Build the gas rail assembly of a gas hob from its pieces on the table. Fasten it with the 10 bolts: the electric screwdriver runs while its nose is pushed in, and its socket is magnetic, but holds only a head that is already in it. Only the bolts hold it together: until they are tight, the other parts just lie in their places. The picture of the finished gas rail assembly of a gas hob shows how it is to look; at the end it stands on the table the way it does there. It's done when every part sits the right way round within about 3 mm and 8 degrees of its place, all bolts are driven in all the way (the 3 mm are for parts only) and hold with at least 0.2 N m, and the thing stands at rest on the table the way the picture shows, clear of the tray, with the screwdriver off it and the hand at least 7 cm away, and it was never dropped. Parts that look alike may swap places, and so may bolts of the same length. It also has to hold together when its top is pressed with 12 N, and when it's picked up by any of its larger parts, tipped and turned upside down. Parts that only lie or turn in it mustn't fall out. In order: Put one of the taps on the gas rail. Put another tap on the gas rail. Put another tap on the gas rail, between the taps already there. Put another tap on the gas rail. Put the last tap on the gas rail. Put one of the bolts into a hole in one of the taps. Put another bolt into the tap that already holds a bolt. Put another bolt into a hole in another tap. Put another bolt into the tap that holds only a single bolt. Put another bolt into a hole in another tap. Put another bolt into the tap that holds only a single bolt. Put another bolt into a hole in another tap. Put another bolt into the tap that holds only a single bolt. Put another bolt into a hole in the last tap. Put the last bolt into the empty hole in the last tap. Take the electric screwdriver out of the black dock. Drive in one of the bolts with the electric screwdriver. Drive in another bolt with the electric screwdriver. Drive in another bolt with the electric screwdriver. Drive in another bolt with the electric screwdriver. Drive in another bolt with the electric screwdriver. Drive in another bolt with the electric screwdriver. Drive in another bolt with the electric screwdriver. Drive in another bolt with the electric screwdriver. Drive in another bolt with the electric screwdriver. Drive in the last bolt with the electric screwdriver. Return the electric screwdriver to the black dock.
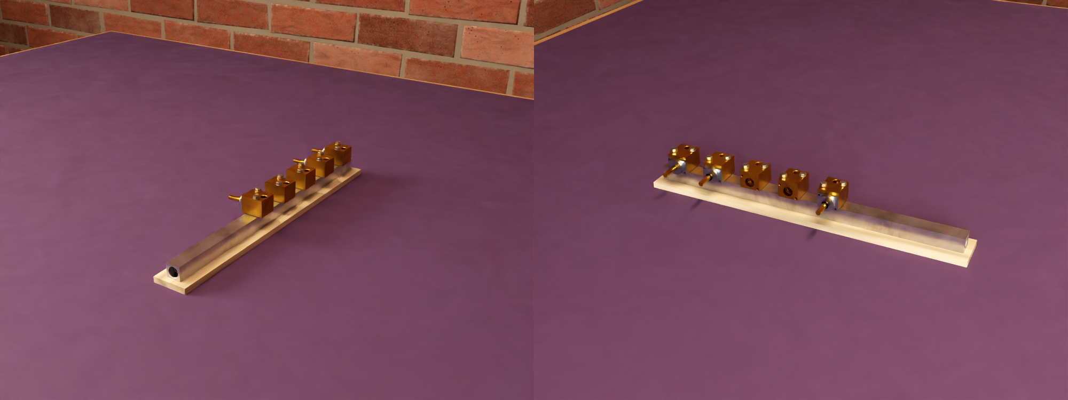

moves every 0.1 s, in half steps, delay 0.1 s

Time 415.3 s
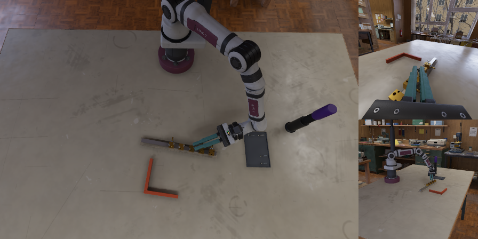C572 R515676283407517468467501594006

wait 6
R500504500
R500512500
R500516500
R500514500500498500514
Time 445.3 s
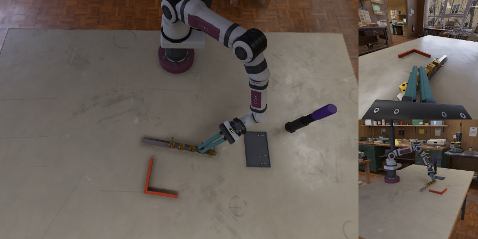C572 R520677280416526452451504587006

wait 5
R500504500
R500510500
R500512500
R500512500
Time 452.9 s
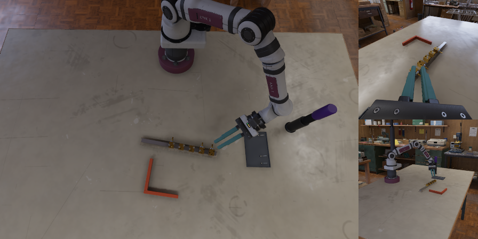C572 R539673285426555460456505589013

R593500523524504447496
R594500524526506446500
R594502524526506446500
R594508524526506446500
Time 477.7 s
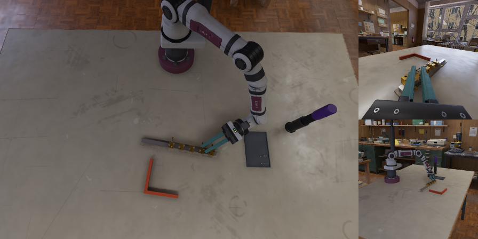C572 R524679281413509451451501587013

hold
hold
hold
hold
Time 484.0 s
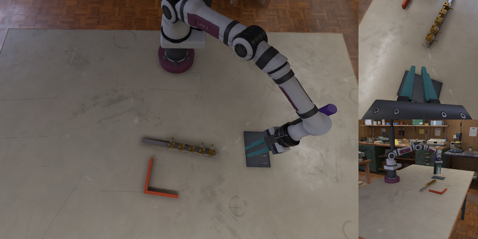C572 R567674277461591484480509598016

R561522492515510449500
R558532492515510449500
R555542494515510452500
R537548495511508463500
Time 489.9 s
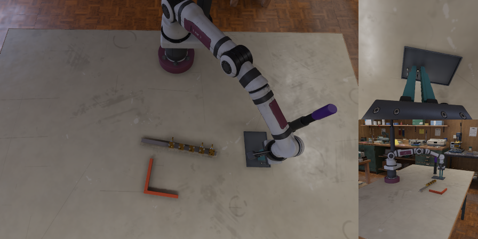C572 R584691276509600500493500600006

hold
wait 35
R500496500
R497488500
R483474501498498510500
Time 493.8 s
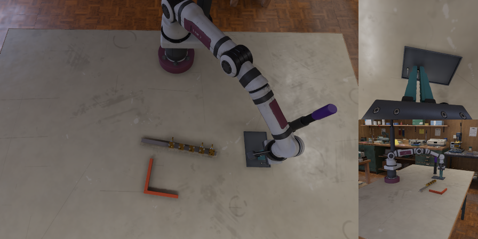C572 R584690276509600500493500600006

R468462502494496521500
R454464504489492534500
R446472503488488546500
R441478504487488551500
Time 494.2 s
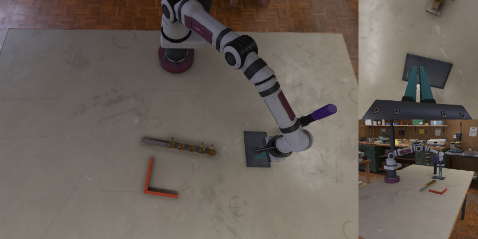C572 R576684276492600494488505599006

R438480503486488553500
R438480503484488554500
R440478502484488554500
R440480505484488554500
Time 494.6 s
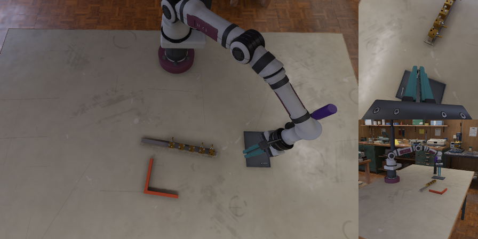C572 R563679276458589482477508597006

R440480505484488554500
R440480505484488554500
R440480505484488554500
R440480505483488552500
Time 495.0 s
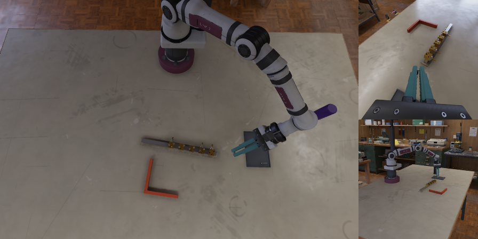C572 R550675277431565468465508593006

R438482503485488551500
R438482503486488553500
R440486502485490551500
R448500503489492537500
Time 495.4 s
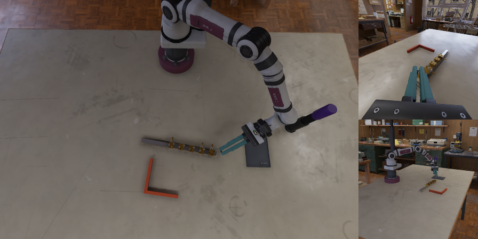C572 R537670277416532455454503589006

R458512503494494521500
R476516502498498510500
R493512501
R498506501
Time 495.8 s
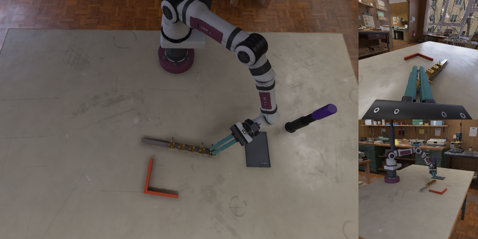C572 R530672278414517452451500587006

hold
hold
hold
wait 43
R500502500503500503500
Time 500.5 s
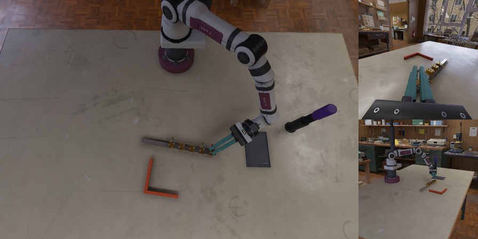C572 R530673278414518452451500587006

R502504499507500505500
R502504499507500502500
hold
hold
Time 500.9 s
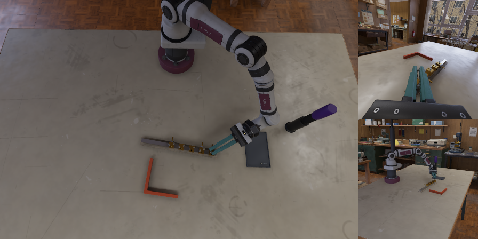C572 R530674278414518452451496587006

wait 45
R498502501
R497504500
R499508498
R500508500
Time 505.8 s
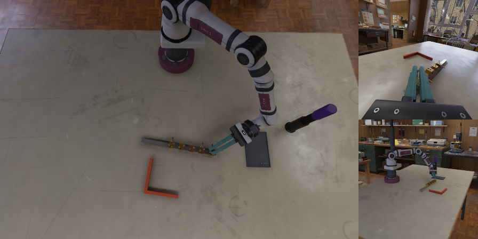C572 R530674278414518452451496587006

hold
hold
hold
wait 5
R500504500
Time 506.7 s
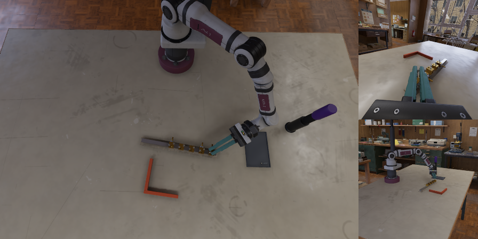C572 R530675278414518452451496587006

R500510500
R500514500
R500516500
R500514500500500500514
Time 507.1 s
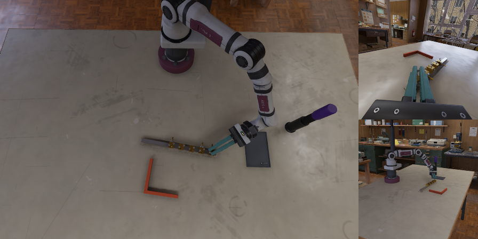C572 R530677278414518452451496587006

R500508500500500500507
hold
hold
hold
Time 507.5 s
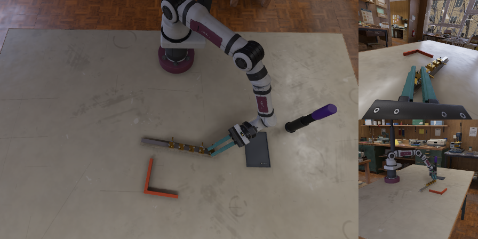C572 R530679278414518453451496587013

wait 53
R500496500
R503488500
R516476497501502494500
R532468495502506483500
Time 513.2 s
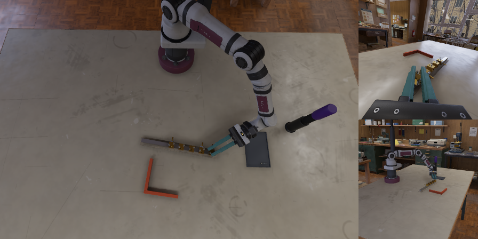C572 R530677278414518452451496587013

R547476491503512469500
R555490489503516456500
R558498489505518449500
R558500489506518447503
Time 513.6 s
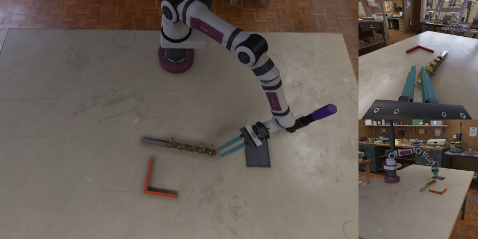C572 R539673276416537460458504591013

R558500489506518447500
R560500488506518447500
R560500488506518447496
R560500488504518445500
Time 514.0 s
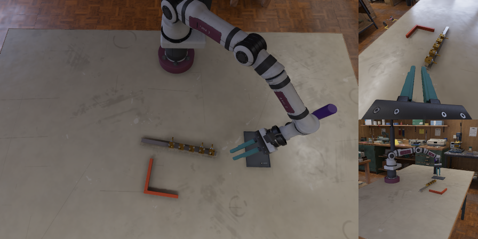C572 R552673274432568473475513596016

R558502486504520445500
R558504489504520445500
R558506489507518445500
R560508488507518445500
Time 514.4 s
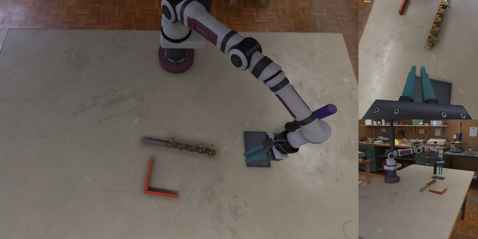C572 R565673272460590483495516599012

R560512488504518445500
R557516488504518445500
R552524489506520444500
R550532488506520447500
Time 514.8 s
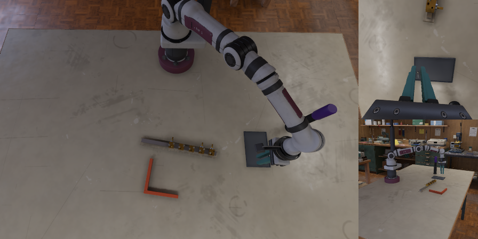C572 R577676270496599491513510599012

R537540491505516458500
R522548492503510472500
R512540496500504484500
R503524497
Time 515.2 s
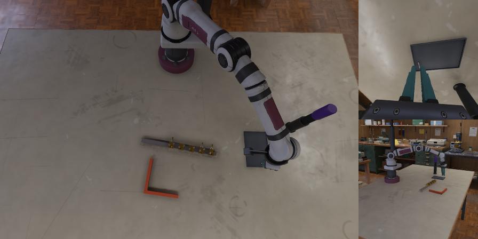C572 R586684268524597493525501597012

R500510500
hold
hold
hold
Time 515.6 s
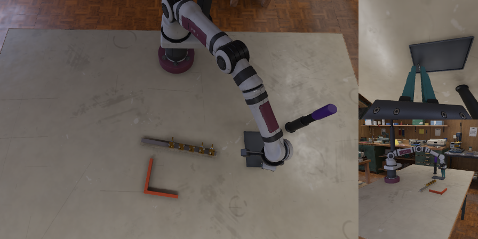C572 R586687268527596492526500597012

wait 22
R500502500
R500508500
R501514502
R501514502
R501508502
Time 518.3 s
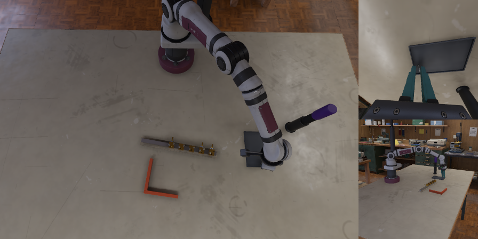C572 R586689268527596493526500597012

R501502507
R500500513
R500500513
R502500512
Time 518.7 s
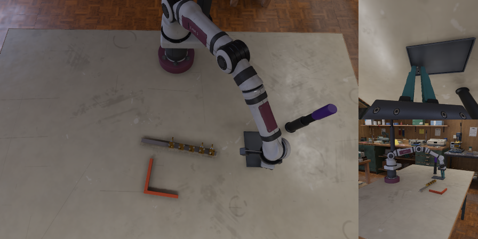C572 R587690270527596492526500597012

R501500507
hold
hold
hold
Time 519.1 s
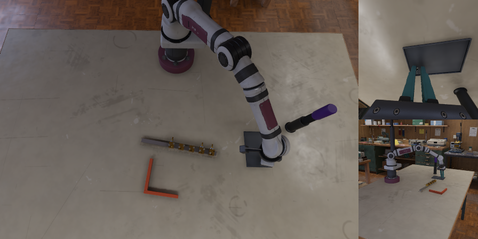C572 R587690272527596492526501597012

hold
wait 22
R500498500500500500516
R500492500
R500488500
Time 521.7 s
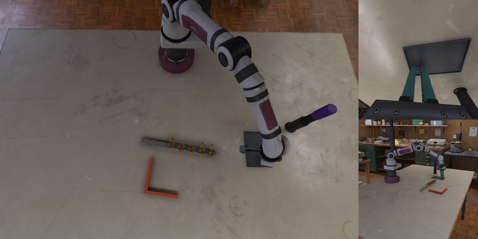C572 R587689271527596492526500597017

R500486500
R500486500
hold
R500498500
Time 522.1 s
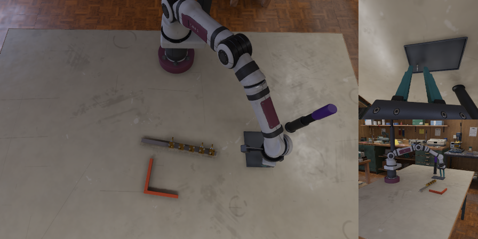C572 R587687272527596492526500597028

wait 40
R500496500
R500490500
R500480500498498491500
R500474500496498480500
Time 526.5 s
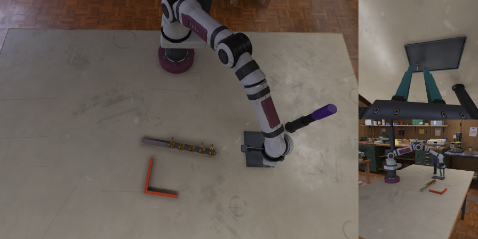C572 R587686272527596492526500597028

R502482499493498469500
R505498496492496465500
R503508495492496465500
R500512497492496468500
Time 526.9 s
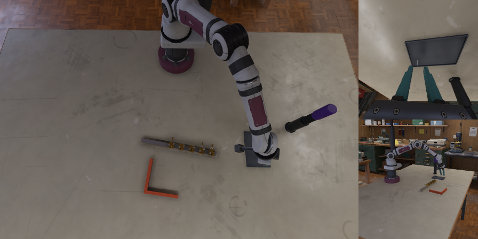C572 R587683271545588489524500597028

R497514497492496471500
R497514497494498474484
R500514497497498484500
R502512499498500494500
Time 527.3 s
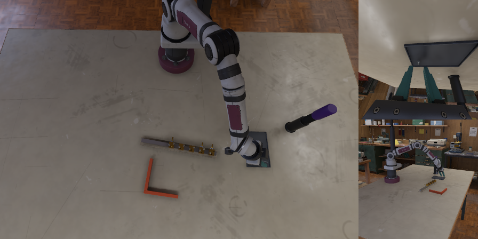C572 R587685271564576486521500598028

hold
hold
hold
hold
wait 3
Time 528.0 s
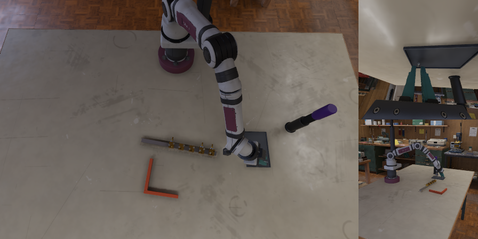C572 R587687271566574485521500598012

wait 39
R500502500
R500510500
R501516502
R501514502
R500508500
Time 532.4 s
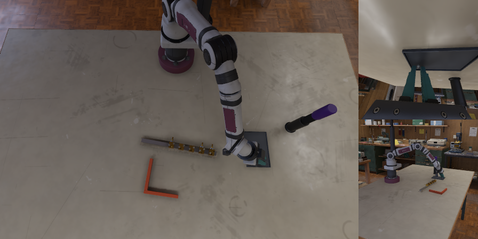C572 R588689271566574485521500598012

hold
hold
R500500500500500500488
hold
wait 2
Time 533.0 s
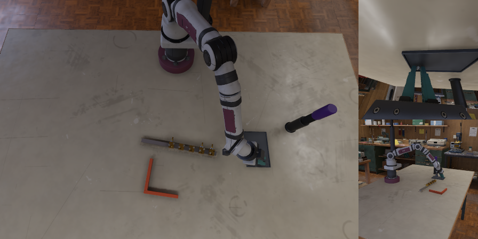C572 R588690271566574485521500598012

hold
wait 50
R500494500
R496486501500498503500
R483474504499496511500
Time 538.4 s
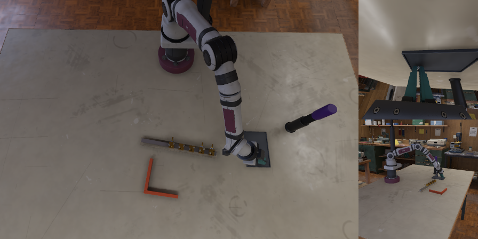C572 R588689271566574485521500598006

R469466507500492523500
R461470509499490534500
R455480508497486541500
R452484508498486545500
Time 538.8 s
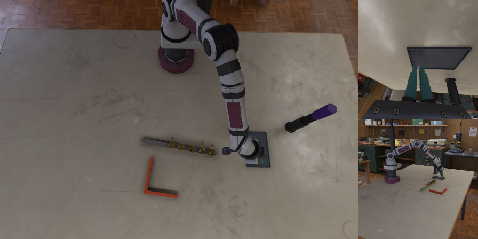C572 R582683272555583488516504599006

R449486507498486548500
R446486510497484551500
R444484510497484554500
R441484509497484557500
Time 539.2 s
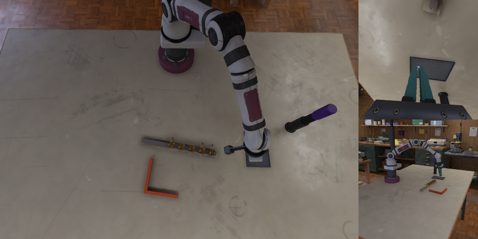C572 R571680274526596491502509600006

R439484511495484558500
R439484511495484558500
R441484509497482557500
R440486512497484557500
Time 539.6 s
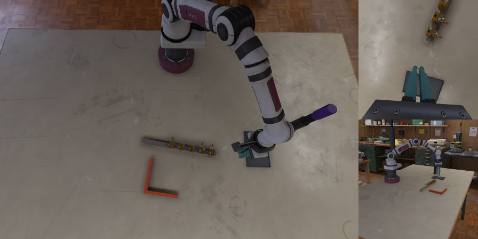C572 R558676276488599488486510599006

R440484512497484557500
R440484512497484557500
R440490512497484554500
R446502510498488542500
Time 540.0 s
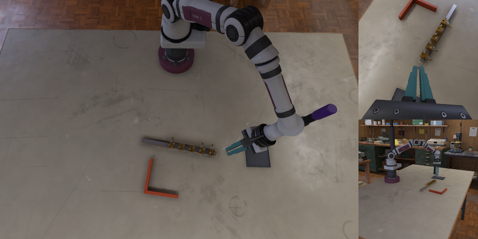C572 R545673278452586482471503596006

R455514508498492530500
R474516506
R491512502
hold
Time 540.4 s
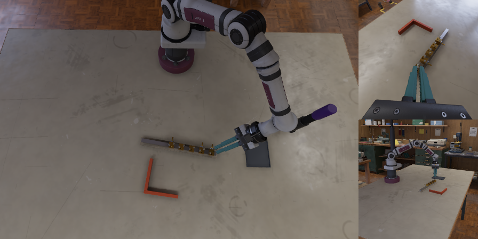C572 R536675280436573477464498593006

hold
hold
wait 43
R500502500
R500504500
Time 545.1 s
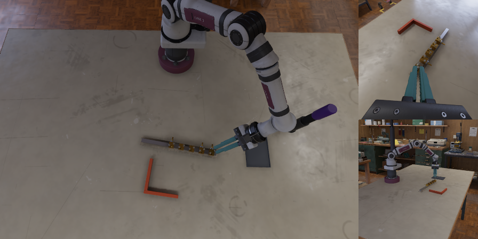C572 R536675280436573478464498593006

R500506500
R500510500
R500510500
R502506499
